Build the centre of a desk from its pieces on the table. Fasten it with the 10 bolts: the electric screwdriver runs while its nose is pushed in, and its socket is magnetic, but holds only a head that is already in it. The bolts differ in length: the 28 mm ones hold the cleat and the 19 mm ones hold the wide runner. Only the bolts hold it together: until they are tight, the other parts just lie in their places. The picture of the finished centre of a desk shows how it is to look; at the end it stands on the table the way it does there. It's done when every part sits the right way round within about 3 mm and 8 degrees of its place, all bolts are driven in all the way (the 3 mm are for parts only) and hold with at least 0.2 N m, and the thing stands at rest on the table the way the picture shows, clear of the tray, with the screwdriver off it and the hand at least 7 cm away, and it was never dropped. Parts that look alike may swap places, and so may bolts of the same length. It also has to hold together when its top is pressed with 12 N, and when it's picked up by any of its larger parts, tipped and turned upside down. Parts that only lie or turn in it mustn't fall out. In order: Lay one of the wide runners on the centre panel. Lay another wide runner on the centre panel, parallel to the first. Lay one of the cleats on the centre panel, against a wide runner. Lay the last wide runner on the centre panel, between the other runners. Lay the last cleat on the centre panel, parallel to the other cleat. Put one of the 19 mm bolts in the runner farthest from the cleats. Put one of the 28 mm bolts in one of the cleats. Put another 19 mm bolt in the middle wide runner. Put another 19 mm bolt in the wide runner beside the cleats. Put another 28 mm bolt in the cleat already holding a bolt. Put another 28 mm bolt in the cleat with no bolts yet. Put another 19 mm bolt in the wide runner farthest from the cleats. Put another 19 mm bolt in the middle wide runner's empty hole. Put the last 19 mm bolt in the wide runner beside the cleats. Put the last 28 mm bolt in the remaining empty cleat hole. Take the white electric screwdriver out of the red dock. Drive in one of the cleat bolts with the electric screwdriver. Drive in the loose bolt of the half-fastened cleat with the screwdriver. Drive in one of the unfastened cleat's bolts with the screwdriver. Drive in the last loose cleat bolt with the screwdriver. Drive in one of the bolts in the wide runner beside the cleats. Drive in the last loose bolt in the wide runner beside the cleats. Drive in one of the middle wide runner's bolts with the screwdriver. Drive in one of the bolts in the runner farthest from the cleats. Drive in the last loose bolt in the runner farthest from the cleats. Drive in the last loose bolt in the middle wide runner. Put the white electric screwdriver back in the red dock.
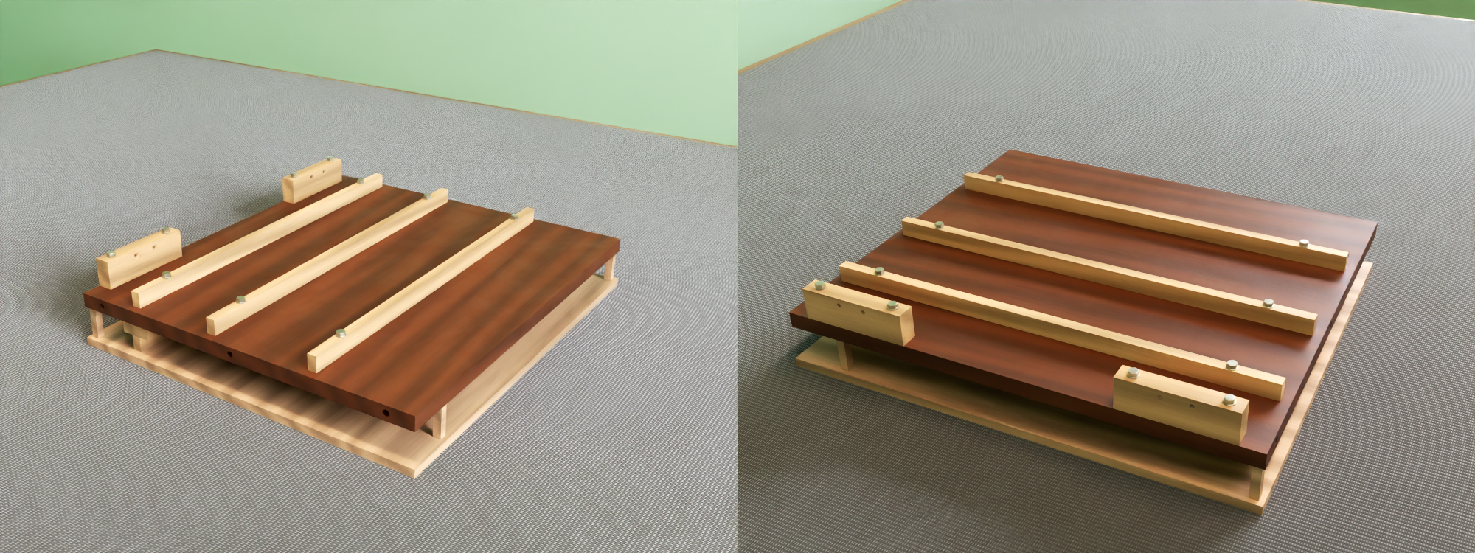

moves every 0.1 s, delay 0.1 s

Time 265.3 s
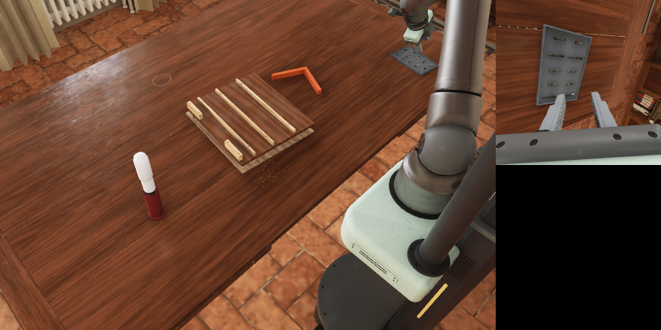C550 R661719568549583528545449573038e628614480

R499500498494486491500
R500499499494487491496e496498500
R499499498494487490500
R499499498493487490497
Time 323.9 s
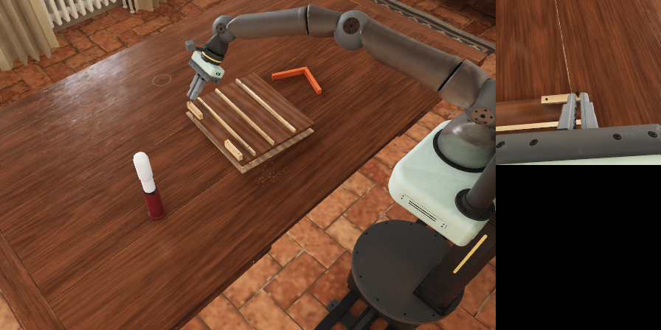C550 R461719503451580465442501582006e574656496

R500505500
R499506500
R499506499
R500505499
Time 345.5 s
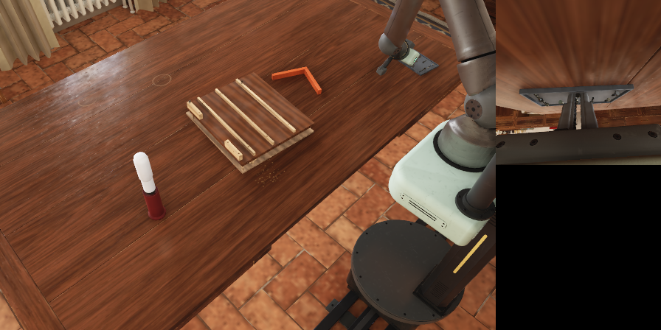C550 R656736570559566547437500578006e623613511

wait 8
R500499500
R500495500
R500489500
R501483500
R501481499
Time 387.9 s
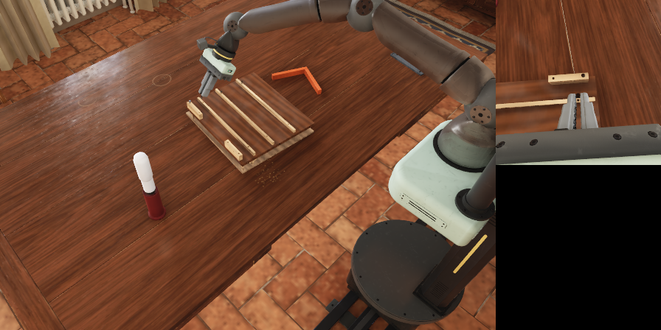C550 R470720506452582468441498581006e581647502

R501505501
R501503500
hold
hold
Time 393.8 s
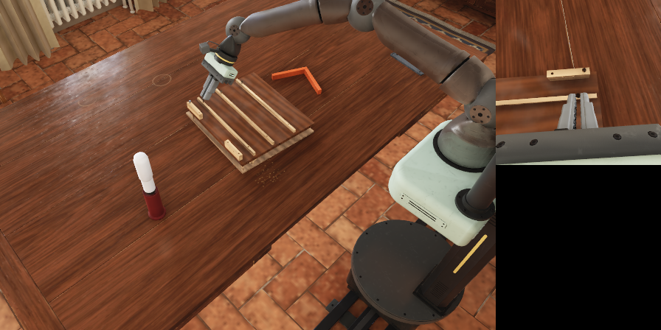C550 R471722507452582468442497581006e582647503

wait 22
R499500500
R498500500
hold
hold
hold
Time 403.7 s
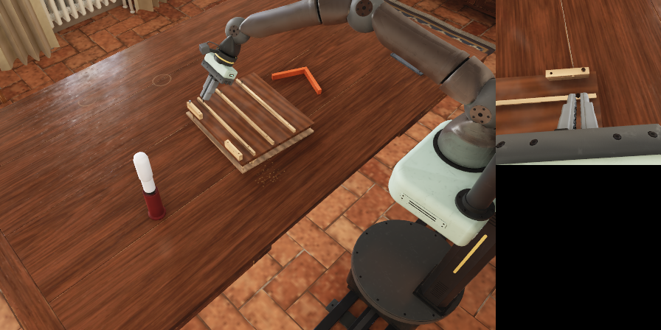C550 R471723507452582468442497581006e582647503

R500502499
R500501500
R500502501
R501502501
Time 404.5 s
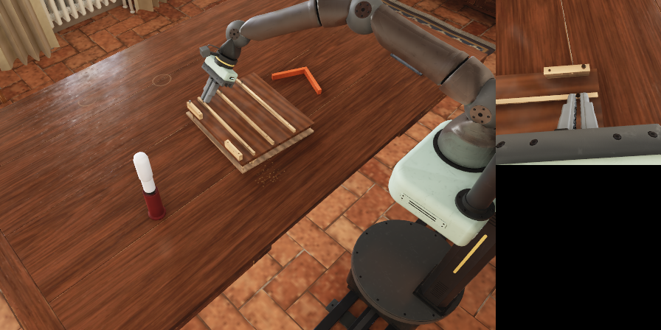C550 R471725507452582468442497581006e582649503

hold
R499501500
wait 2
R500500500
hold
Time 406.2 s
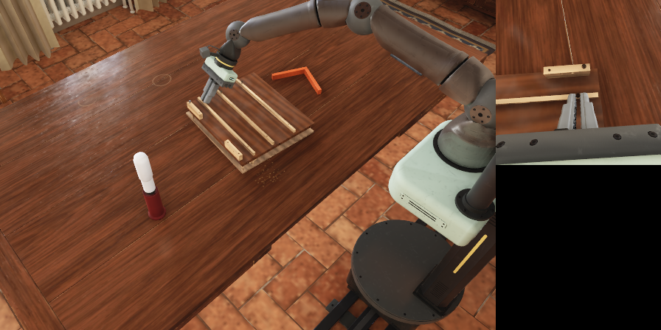C550 R471726507452582468441498581006e582649503

hold
R500501500
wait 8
R500500498
hold
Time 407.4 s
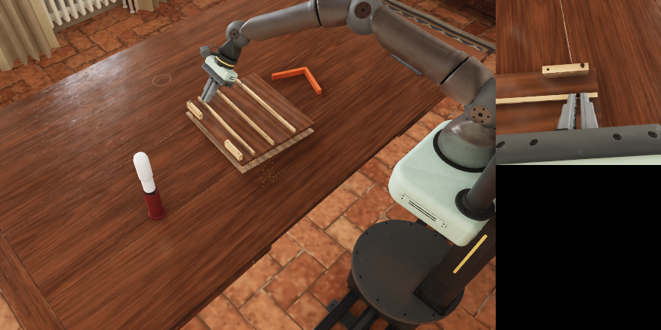C550 R471725507452582468442497581006e582649503

hold
R500501500
hold
hold
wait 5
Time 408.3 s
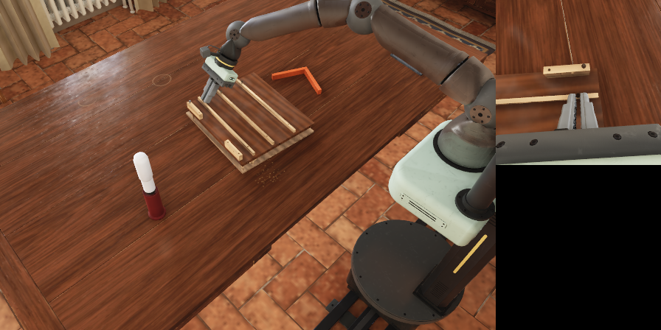C550 R471725507452582468442497581006e582649503

hold
hold
R499500499
R499501499
R499501500
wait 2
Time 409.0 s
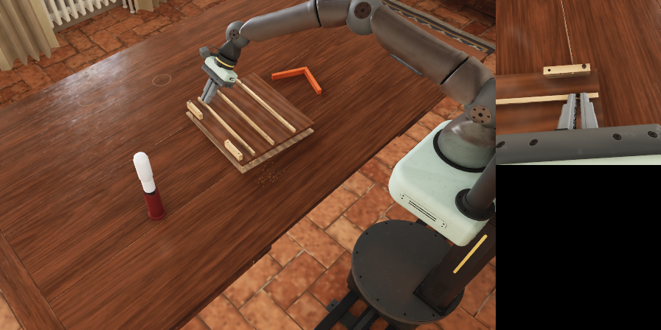C550 R471726507452582468441497581006e582649503

R499501500500500500500
hold
hold
hold
hold
hold
hold
R500501501
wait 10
R500501502500500500515
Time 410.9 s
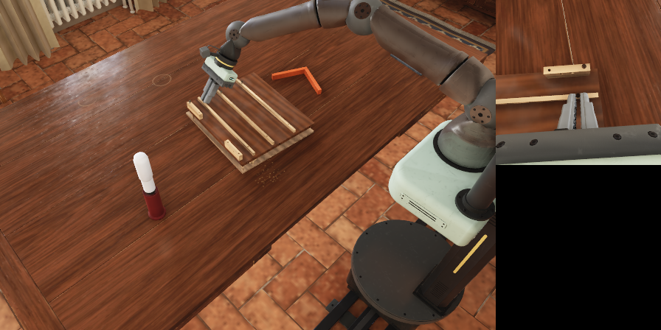C550 R471726507452582468441498581006e582649503

R500501502500500500505
R499500500
hold
R500499499
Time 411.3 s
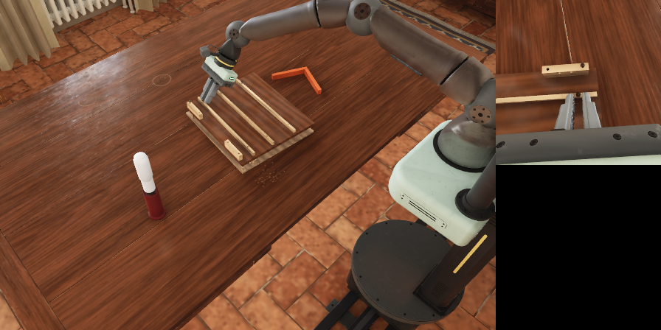C550 R470726507452582468441498581011e582650503

R501497501
R502493501
R502489502
R502483502
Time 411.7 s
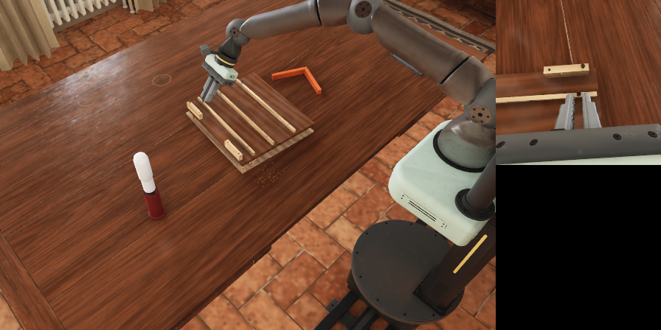C550 R471724507452582468441498581011e582649503

R502478502
R502476502
R501480501
R501486501
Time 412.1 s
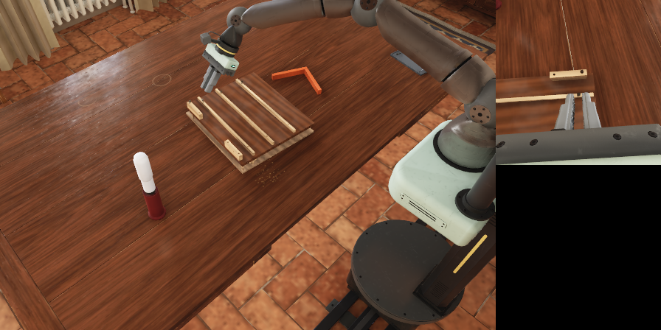C550 R472714508452582468441498581011e584643503

R500493500
hold
hold
hold
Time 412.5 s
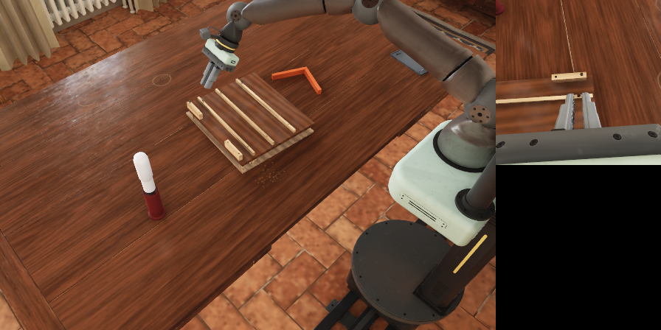C550 R472712508452582468441498581011e584641503

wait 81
R501500501500501499500
R507499503499503499500
R514498505497505499504
R523495509494508497500
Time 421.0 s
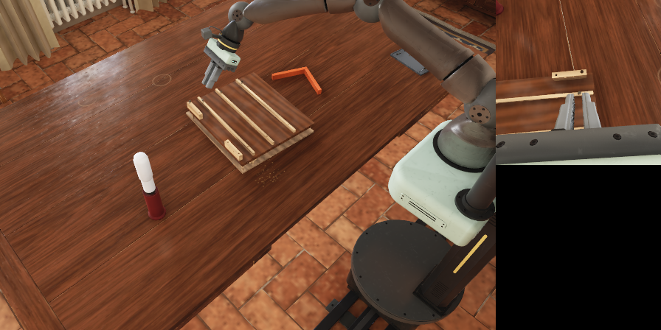C550 R474711509452582468444499583011e585640503

R529493512492511496500
R534493514491513496500
R537495515490514496500
R538497514489514495500
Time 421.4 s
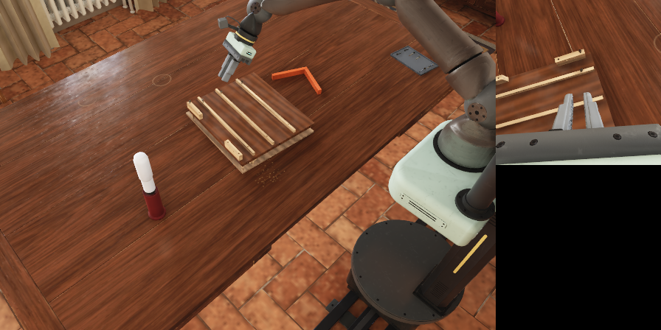C550 R490709515450580467463515592015e600630510

R539498513489514495500
R537500514490514495503
R537501516489513495500
R539503517489513494500
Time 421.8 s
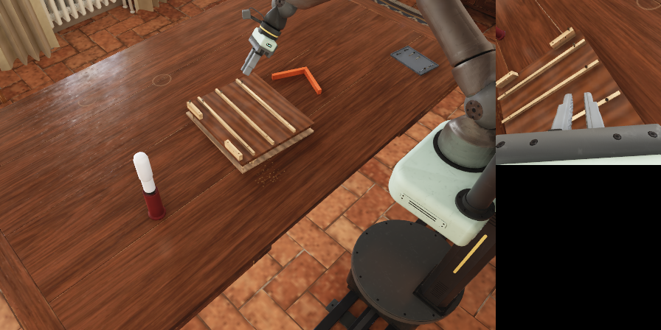C550 R505708521448578465482530594018e611624513

R540503517489514494496
R539502515489514495500
R538502515489513495500
R537502516489513494500
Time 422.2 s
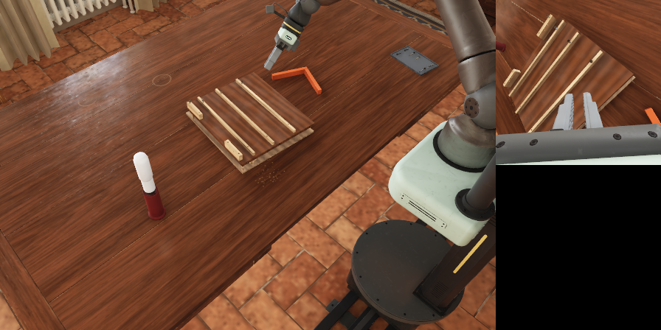C550 R525709528446576463508548587014e627620517

R538503517489513494500
R537502517489513494500
R537500517489514494505
R536501517489513494500
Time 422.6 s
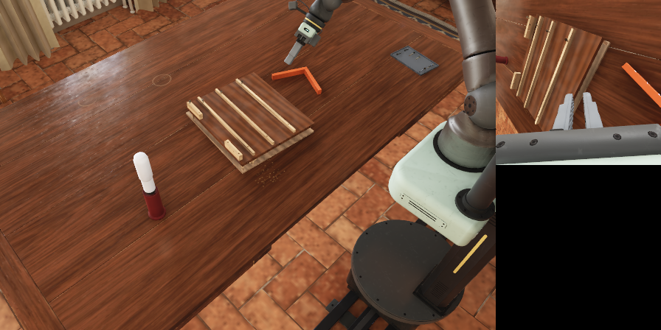C550 R539710535445574461527559576014e635618518

R537503517488513494496
R536502517488513494500
R537500515489513494500
R537500514489513494500
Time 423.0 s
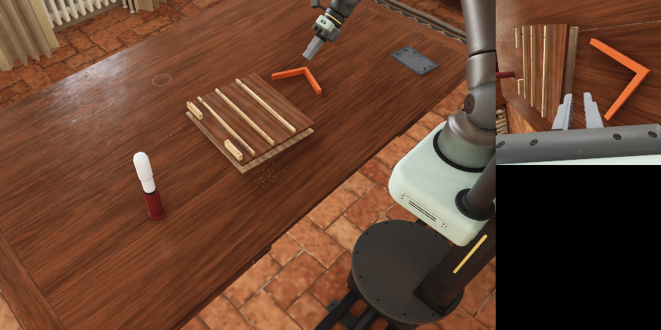C550 R558711543443572460549569554016e647616517

R538501514488513494500
R539502514488512494500e520501501
R540502515489512494505
R541502515488512493500
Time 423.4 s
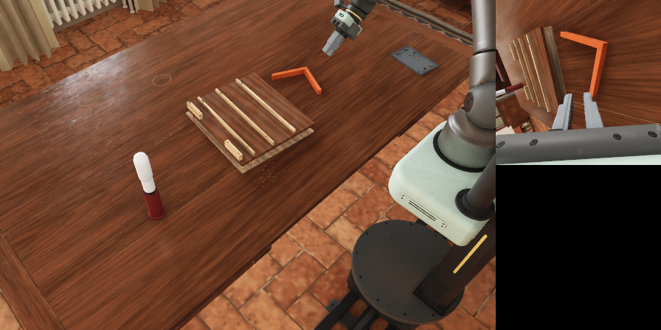C550 R573711548442570459562571533019e653616517

R540502515488512493497
R538503515488512494500
R537503514488512494500
R538503514488512493500
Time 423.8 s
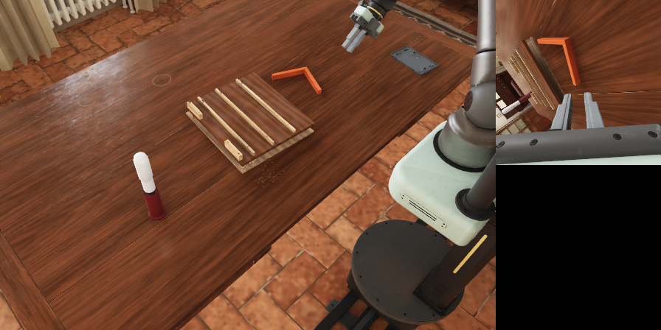C550 R591712555440568457573568506018e660617517

R538503514488512493500
R538502515488512493500
R539500515488512493500
R538500515488512493504
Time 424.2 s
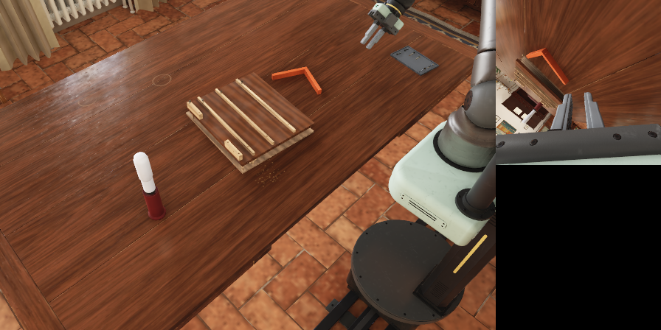C550 R609713561439566456578559479018e665619518

R537501516488512493500
R537501516487511493497
R537501516487511493500
R537502516488511493500
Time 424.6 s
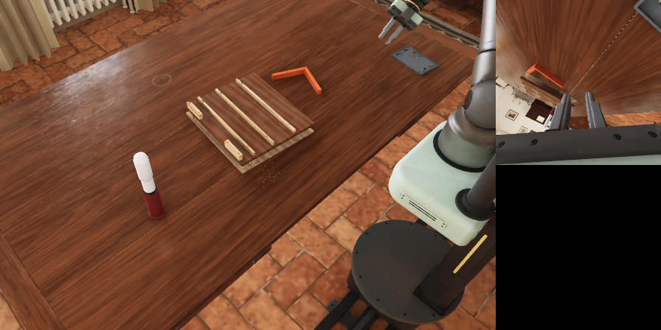C550 R626713568437563455578544455019e669624520

R538503516488511493500
R537506517487511493500
R537510516487511493500
R537515515488511492500
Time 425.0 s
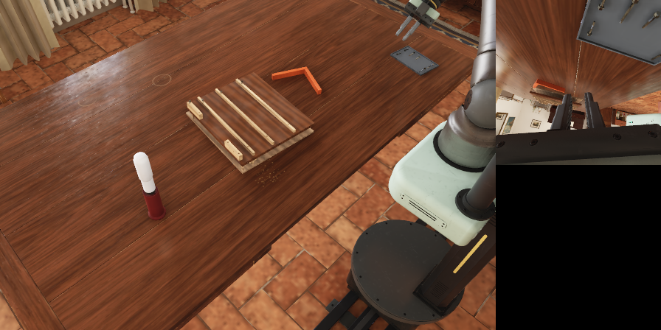C550 R643715575436561453572525435019e673633523

R536518514488511493500
R531522512489509494500
R526525510491507495500
R517524506494505496500
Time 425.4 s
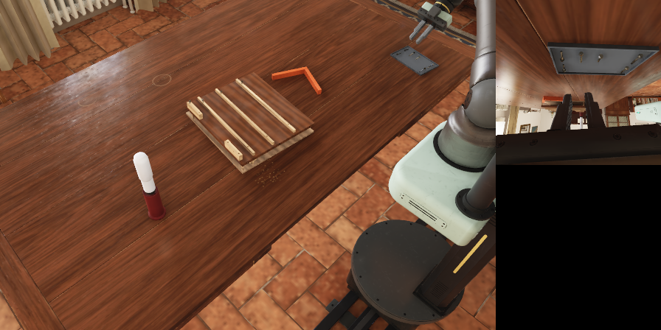C550 R659725581435559452561504421019e678656528

R509522503497503498500
R503516501
R501511501
R500505501
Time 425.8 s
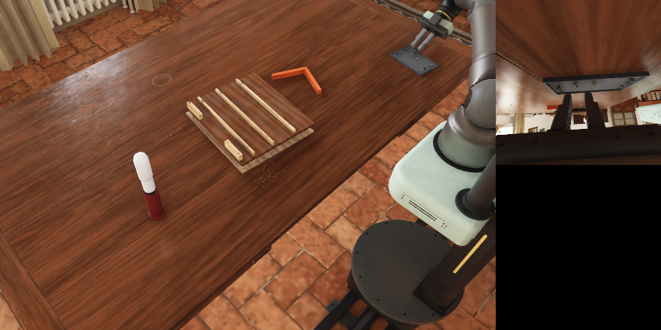C550 R662732582435559452559501419019e679665529

hold
hold
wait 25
R500500500500500500496
R498502500
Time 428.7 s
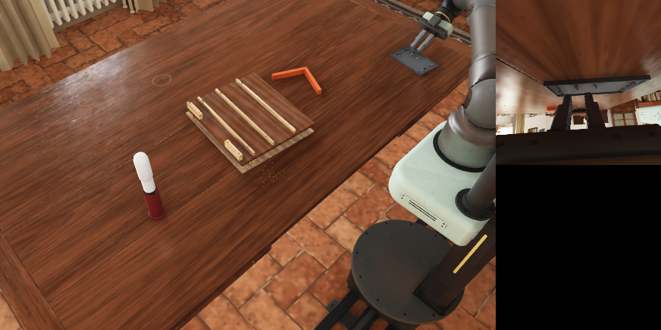C550 R662733582435559452559501419019e678665529

R497504500
R497505499
R499505499
R500504500
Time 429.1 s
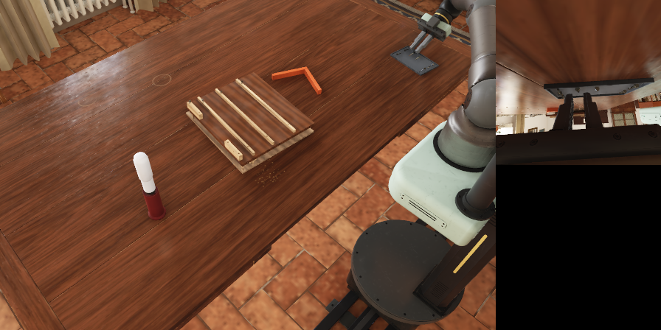C550 R661734582435559452559501419015e678666529

R500504501
hold
R500502500
R500501500500500500486
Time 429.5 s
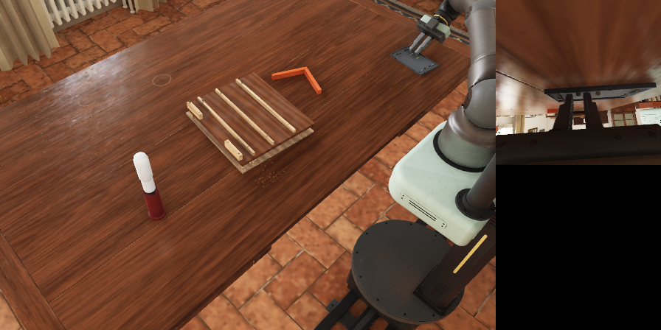C550 R661736582435559452559501419015e678668529

R500501500
hold
hold
hold
hold
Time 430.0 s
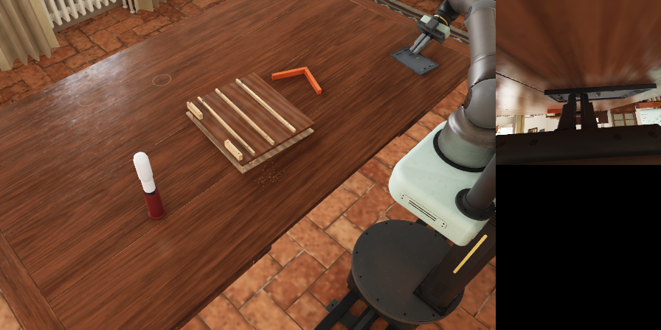C550 R661736582434559452559501419006e678668529

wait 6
R500500500
R500495500
R500489500
R500484501
R500481501
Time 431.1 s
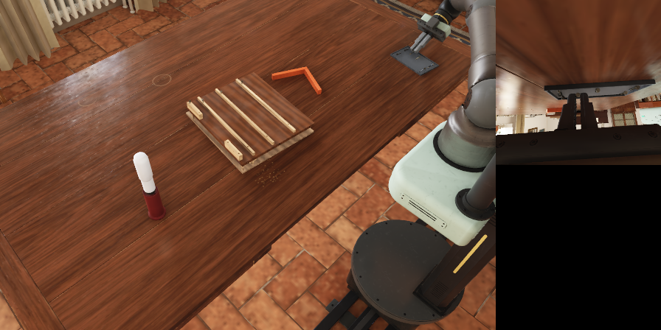C550 R661734582435559452559501419006e678666529

R500485500
R500491499
R500497499
R500498500
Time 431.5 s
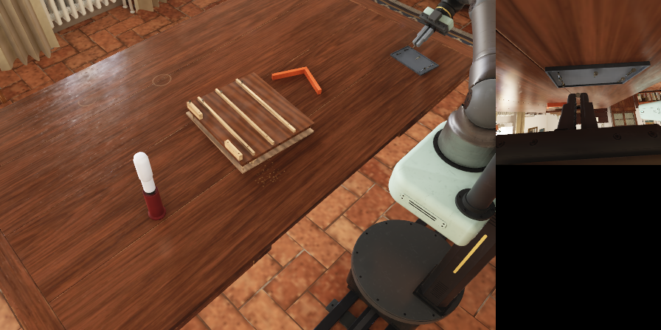C550 R661728582435559452559501419006e678660529

hold
hold
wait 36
R499500500
R494497498502499501500
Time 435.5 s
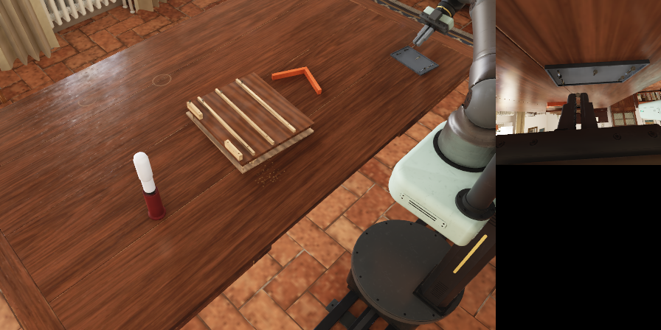C550 R661727582435559452559501419006e678660529

R488492495504497502500
R480487490507494503500
R474483487509492505500
R469480485511491506500e495458490
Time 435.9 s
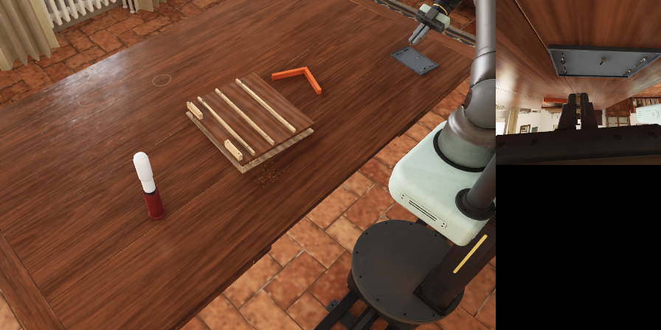C550 R653723579435560453564510424006e677650528

R465480483512489506500
R463483482512489506500
R462488482512489507500
R463492481512489507500
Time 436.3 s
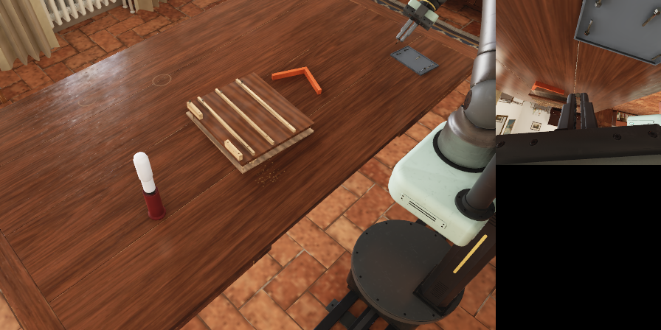C550 R637715572437563454574529439006e673632523

R463494481512489506500
R463495481512489506500
R463496481512488507500
R462497482512488507500
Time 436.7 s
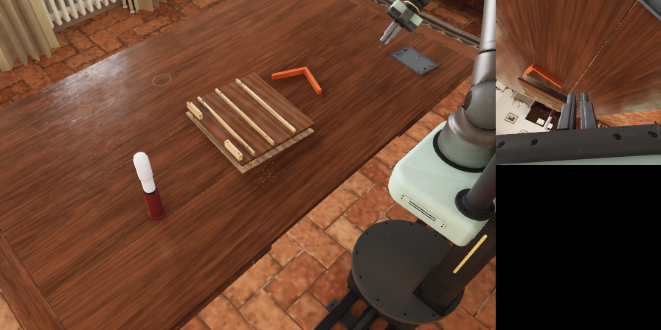C550 R621713563439565455579546460006e668621518

R461497483512488506500
R462495482512488506500
R463495481512489506500e493488493
R463496481512489506500
